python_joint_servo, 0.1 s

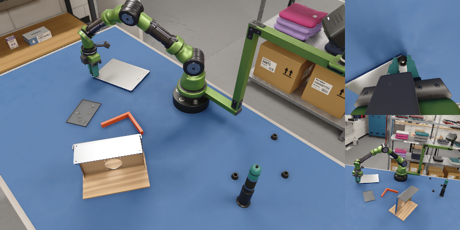R joints 48 45 -22 86 4 59 -92, 222 -450 31, 0 -5 -100, 0 -100 5, 24. Camera 737 625 913, -49 -49 -72, -72 70 1
arm.servo_j([0.841, 0.793, -0.391, 1.497, 0.065, 1.022, -1.603])
arm.gripper.move(0.024)

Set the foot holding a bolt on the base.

arm.gripper.move(0.039)
